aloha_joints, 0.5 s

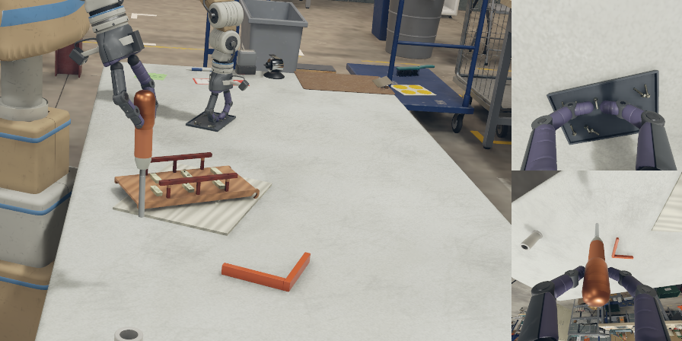R joints 118 49 -119 48 -69 18 4, 543 -556 312, 42 -2 -91, 5 100 0, 29, tips 0 -24 145, 0 22 146. L joints 85 43 -126 79 -49 3 -155, 394 396 1, 0 0 -100, -24 -97 0, 8, tips 0 13 130, 0 -12 130. Torso joints 522. Base. Camera 1026 -1787 739, -21 91 -36, 96 26 9
[1.482, 0.748, -2.203, 1.382, -0.860, 0.046, -2.712, 0.06, 0.000, 0.013, 0.130, 0.000, -0.012, 0.130, 2.059, 0.856, -2.078, 0.836, -1.213, 0.311, 0.078, 0.23, 0.000, -0.024, 0.145, 0.000, 0.022, 0.146, 0.522, 0.000, 0.000, 0.000]

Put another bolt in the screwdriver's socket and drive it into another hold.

[1.471, 0.742, -2.205, 1.368, -0.852, 0.049, -2.717, 0.00, 0.000, 0.009, 0.128, 0.000, -0.005, 0.127, 2.061, 0.855, -2.078, 0.836, -1.215, 0.311, 0.078, 0.11, 0.000, 0.000, 0.135, 0.000, -0.011, 0.130, 0.522, 0.000, 0.000, 0.000]
